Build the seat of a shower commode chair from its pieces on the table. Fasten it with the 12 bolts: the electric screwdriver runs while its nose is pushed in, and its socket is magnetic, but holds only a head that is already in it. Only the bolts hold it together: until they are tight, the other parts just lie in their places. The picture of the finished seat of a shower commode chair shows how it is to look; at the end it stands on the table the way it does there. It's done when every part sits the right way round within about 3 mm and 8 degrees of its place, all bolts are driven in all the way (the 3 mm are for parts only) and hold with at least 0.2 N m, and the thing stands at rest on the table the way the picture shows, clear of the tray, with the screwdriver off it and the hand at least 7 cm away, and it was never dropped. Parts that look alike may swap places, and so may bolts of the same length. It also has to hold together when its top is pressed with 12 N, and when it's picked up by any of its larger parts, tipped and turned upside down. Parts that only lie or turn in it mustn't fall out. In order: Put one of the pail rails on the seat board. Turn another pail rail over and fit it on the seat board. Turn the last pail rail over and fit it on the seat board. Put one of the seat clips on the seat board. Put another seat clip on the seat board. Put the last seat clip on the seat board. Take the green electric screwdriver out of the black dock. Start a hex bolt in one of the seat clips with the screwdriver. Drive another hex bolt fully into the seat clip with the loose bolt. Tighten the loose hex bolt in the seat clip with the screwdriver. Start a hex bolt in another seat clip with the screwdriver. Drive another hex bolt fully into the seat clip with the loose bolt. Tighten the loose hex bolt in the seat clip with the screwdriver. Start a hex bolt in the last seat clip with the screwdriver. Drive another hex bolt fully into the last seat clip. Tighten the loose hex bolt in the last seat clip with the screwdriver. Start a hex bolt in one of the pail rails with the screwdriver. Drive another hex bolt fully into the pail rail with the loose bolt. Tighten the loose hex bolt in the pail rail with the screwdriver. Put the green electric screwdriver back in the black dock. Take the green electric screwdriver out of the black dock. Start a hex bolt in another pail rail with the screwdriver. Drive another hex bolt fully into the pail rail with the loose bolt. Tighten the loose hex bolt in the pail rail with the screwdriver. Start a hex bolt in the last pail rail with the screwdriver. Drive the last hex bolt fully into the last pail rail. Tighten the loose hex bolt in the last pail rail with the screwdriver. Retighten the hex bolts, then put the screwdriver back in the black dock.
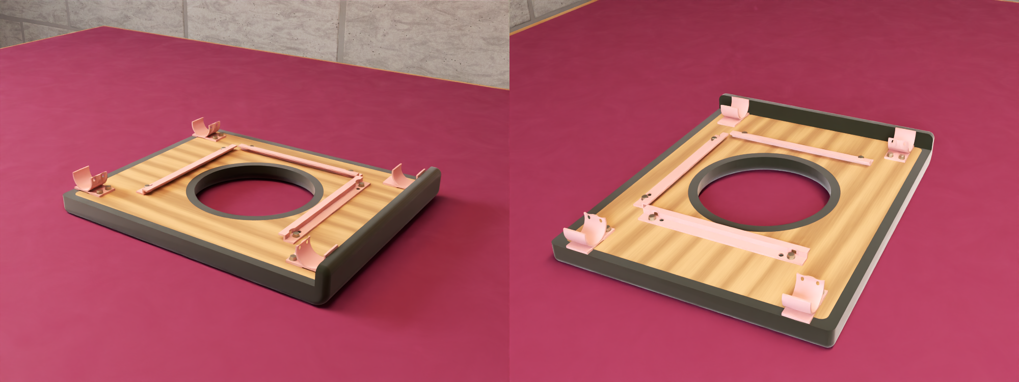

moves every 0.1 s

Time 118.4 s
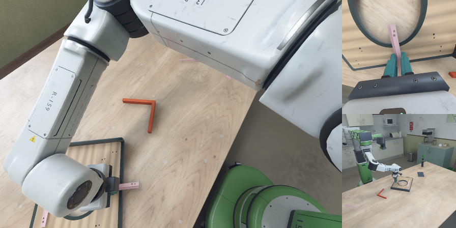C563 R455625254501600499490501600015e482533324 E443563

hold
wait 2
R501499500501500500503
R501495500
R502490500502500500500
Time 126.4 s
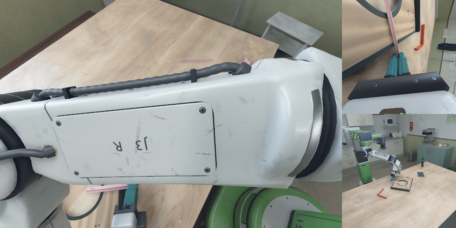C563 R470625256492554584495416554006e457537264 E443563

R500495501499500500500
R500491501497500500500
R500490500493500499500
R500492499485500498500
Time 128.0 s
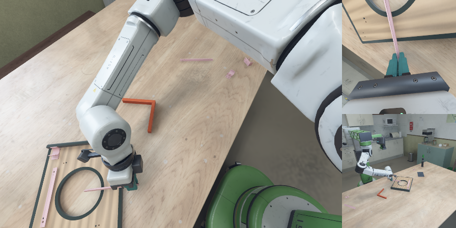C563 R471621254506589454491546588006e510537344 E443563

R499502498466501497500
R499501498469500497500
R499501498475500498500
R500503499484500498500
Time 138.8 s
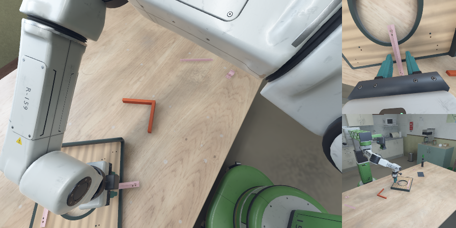C563 R455624255501600500490500599036e476517319 E443563

R500504500500500500497
R499502500
R500501500500500500497
R500500500
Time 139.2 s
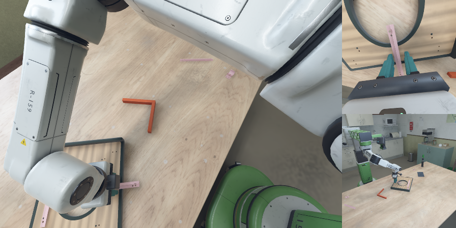C563 R455625255501600500490500599030e476518318 E443563

R500499500500500500497
hold
R500500500500500500497
hold
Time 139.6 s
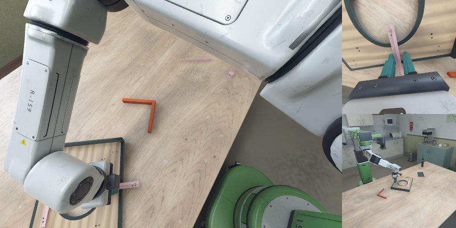C563 R455625255501600500490500599024e476518318 E443563

R500500500500500500497
hold
R500499500500500500497
hold
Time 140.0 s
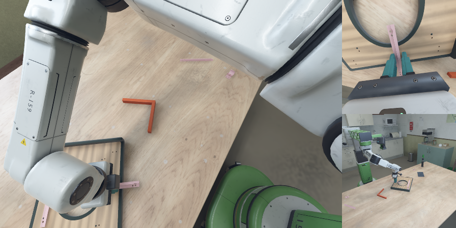C563 R455625255501600500490500599018e476518318 E443563

R500499500500500500497
hold
R500500500500500500497
hold
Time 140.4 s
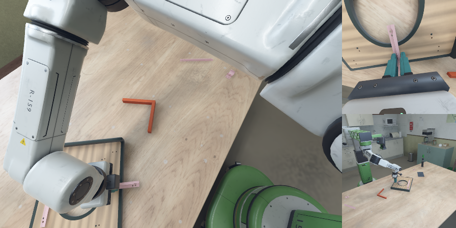C563 R455625255501600500490500599012e476518318 E443563

R501500500500500500497
hold
R500500500500500500497
hold
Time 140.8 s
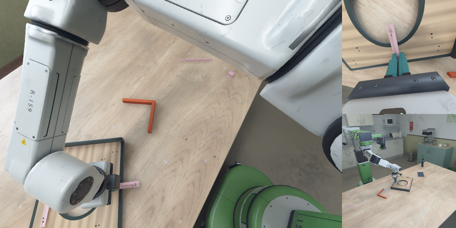C563 R455625255501600500490500599007e476518318 E443563

hold
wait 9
R500498500
R500494500
R500487500
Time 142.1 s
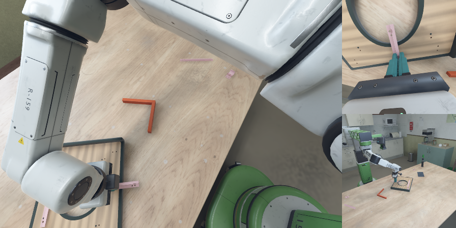C563 R455623255501600500490500599006e476518319 E443563

R500479500
R500474500500499500500
R499474501500495500500
R496479502500489500500
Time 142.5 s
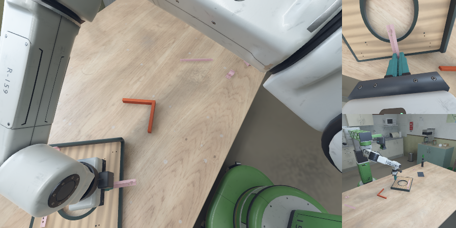C563 R455613255501600500485500599006e478511320 E443563

R494486504500480500500
R492493505500473500500
R491497506500467500500
R489499506500464500500
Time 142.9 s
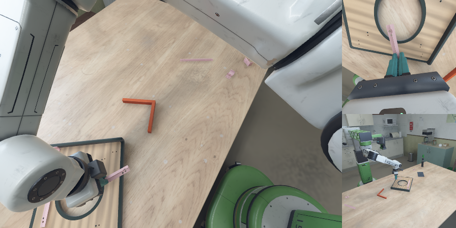C563 R451610258501600500446501584006e480508321 E443563

R489500507500463500500
R490500507500463500500
R490500507500463500500
R490500506500463500500
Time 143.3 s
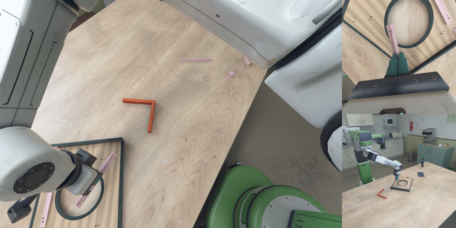C563 R447610260501600500410501544006e480510322 E443563

R489500506500463501500
R489500507500463501500
R488500507500463500500
R489500506500463500500
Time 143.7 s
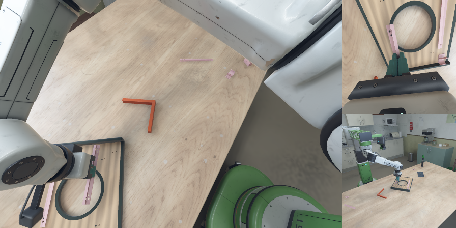C563 R442610263501600500400501491006e481511323 E443563

R489500506500463500500
R489499506500463500500
R488499506500464500500
R489500506500464500500
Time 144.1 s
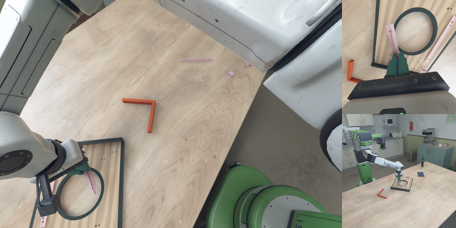C563 R437610266501600500419501441006e481513324 E443563

R489500506500463501500
R489500507500463501500
R490500507500463500500
R490500507500463500500
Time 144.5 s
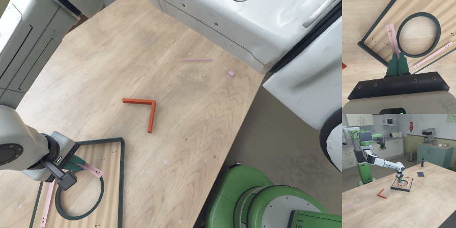C563 R433611268500600500462500408006e482516325 E443563

R490499507500464501500
R490501506501467501500
R492505504501474500500
R495511503500482500500
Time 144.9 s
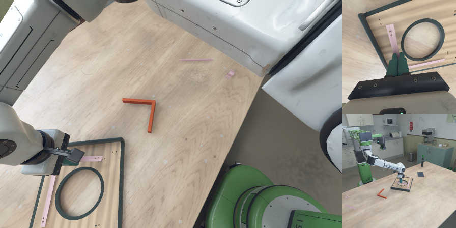C563 R429612271500600500504500400006e481518325 E443563

R498516502500491500500
R499514501500497500500
R500507499
R500501500
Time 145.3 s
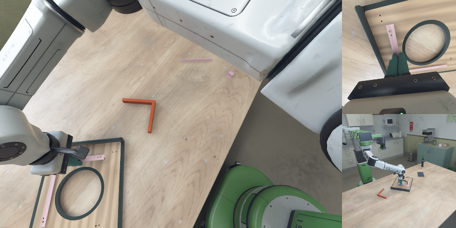C563 R428617271500600500510500400006e481522324 E443563

hold
hold
hold
R500500500
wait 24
R500500500
R500504500
R500509500500499500500
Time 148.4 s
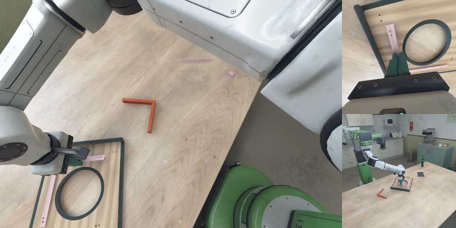C563 R428618271500600500510500400006e481522324 E443563

R499513500
R499514500
R500513500
R500510500
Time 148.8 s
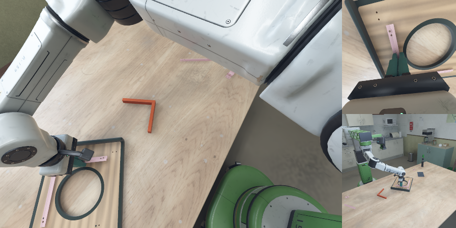C563 R428624271500600500510500401006e480526323 E443563

R500506499
R500504499
hold
hold
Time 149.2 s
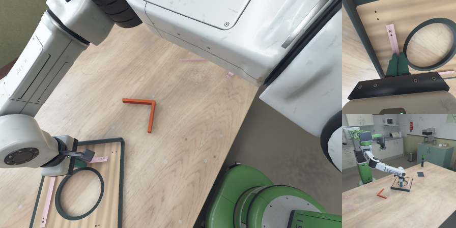C563 R428625271500600500510500401006e479527323 E443563

hold
hold
hold
hold
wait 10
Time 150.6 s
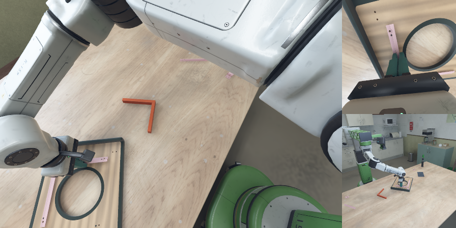C563 R428625271500600500510500401006e479527323 E443563

hold
R500501500
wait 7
R500501500
hold
hold
hold
R501500499
R501500499500501500500
R501499499
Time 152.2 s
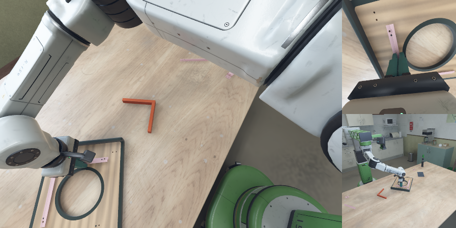C563 R428625271500600500509500400006e479527323 E443563

hold
R501499499
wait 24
R501500499500500500507
hold
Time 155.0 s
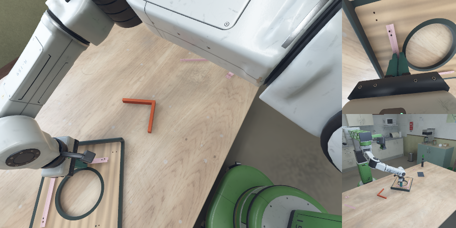C563 R428625271499600500509500400006e479527323 E443563

hold
hold
hold
hold
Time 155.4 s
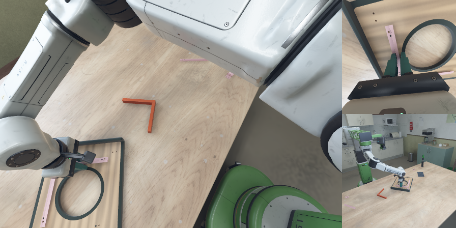C563 R429625270500600500510500400013e479527323 E443563

hold
hold
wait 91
R500496500
R500492500
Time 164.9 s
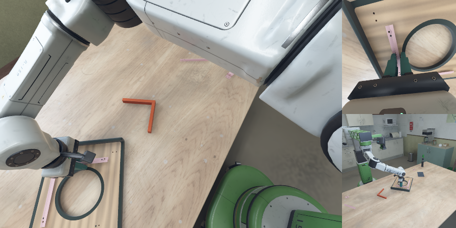C563 R429624270500600500509500400013e479527323 E443563

R500483500
R501475500500500500532
R501468501
R502466503500501500500
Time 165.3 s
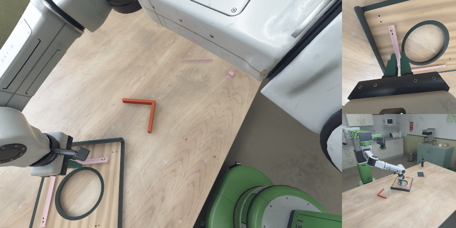C563 R429615271499600500509500400013e481521324 E443563

R506468509500507500500
R513474518500514500500e517476515
R523482529500522499500
R531490538500530499500
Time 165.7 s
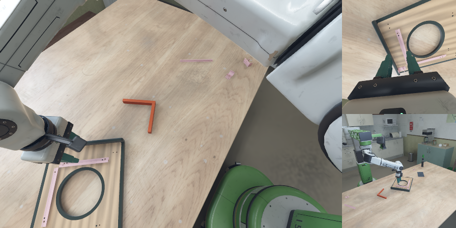C563 R435608278499600500492500400044e488515332 E443563

R537498543499534500500
R538500544499535500500
R538501545500535499500
R537501546500535499500
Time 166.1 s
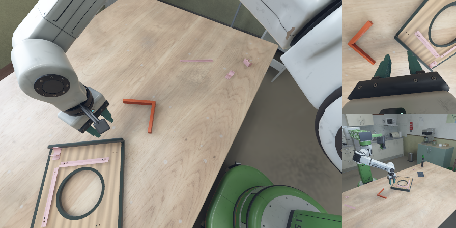C563 R450608297500600500444500417045e506511344 E443563

R536499546500535499500
R536499545500535500500
R536499545500535500500e548487511
R537499545500535499500
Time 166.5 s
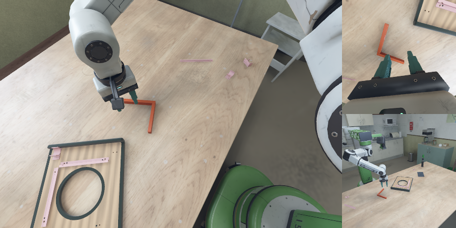C563 R465607316500600500410500456045e527506351 E443563

R537500545500535499500
R536501545500535500500
R536501545500535500500e551505504
R537500544500535500500
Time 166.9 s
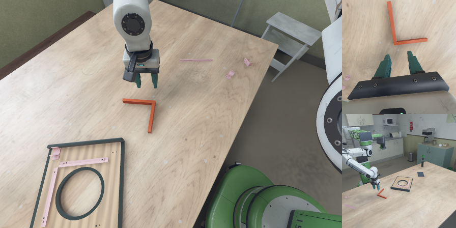C563 R481607336500600500400500507045e548504353 E443563

R538499544500535500500e546503498
R537498545500535499500
R537499545500535499500
R536500545500535500500
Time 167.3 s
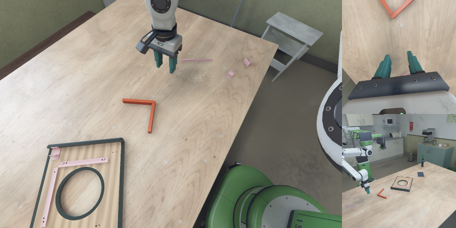C563 R496607355501600499417501556045e566504352 E443563

R536500546501535500500
R536500546501535500500
R537500545500535500500
R538501545500535500500
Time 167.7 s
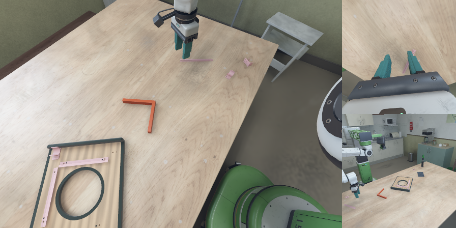C563 R512607375500600499456501590045e577505350 E443563

R535503540500531500500
R529505533501526500500
R520513522501518499500
R509521512500510499500
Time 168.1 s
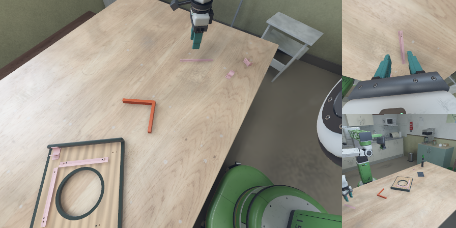C563 R524610389500600499494501600045e582509349 E443563

R502521504
R500516501
R500509500
hold
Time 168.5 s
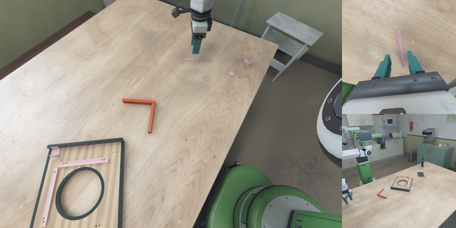C563 R524617391501600499497501600045e581514350 E443563

hold
hold
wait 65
R500501500500500500497
R501504501
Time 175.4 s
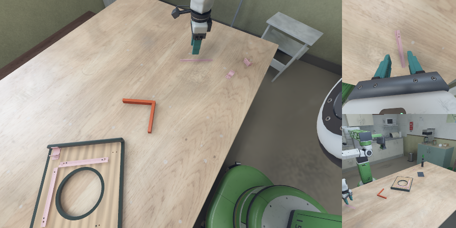C563 R524617391501600499497501600045e581514350 E443563

R503509501
R506517502
R508524502500500500497e505522500
R508527502
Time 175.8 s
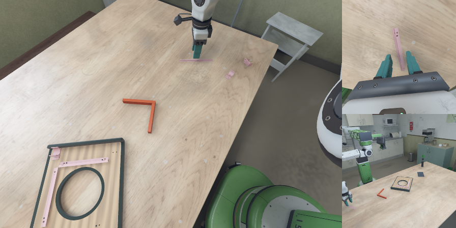C563 R527626392501600498497502600039e582520350 E443563

R507525503501500500497e505523499
R505518503
R503510502500500500497
hold
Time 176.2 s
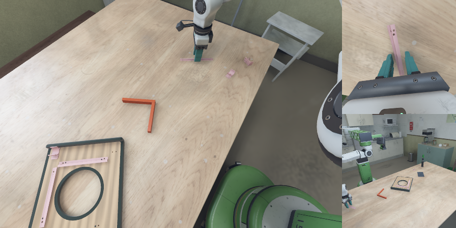C563 R530628391501600499499501600033e583523347 E443563

R501501500500500500497
hold
R500499500500500500497
hold
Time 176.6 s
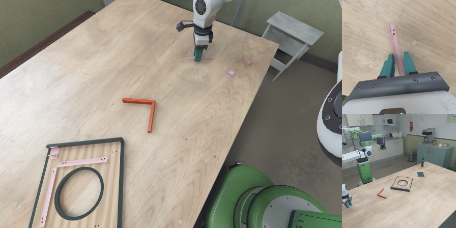C563 R530628391501600499499501600027e583523347 E443563

R500500500500500500497
hold
R500500500500500500497
hold
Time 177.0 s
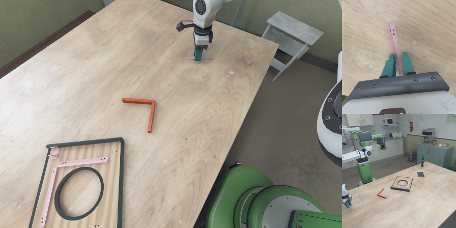C563 R530628391501600499499501600021e583523347 E443563

R500499499500500501497
R500500499
R501501500500500500497
R500502500
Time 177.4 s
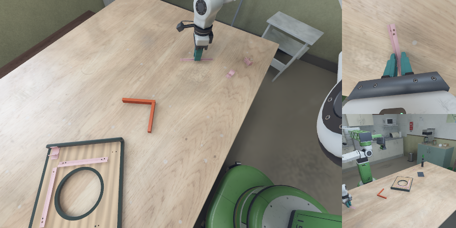C563 R531628391500600499499501600015e584523347 E443563

R500502500
R500503500
R501503500
R500503500
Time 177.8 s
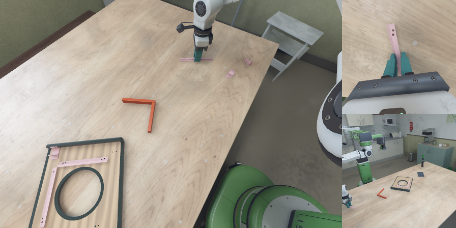C563 R531629391500600499499501600015e583524347 E443563

R500502500
R499502500
R500500500
hold
